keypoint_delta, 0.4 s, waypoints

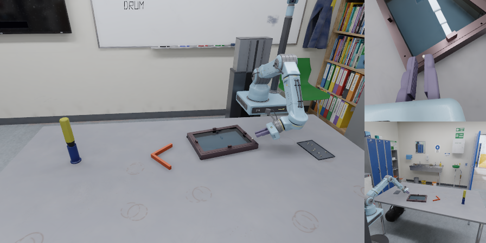R 386 589 954, -89 45 5, 8 5 100, 12. Base. Camera 1414, 0 48 88, 100 0 0

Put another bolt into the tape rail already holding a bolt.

R543458493520533496534552489
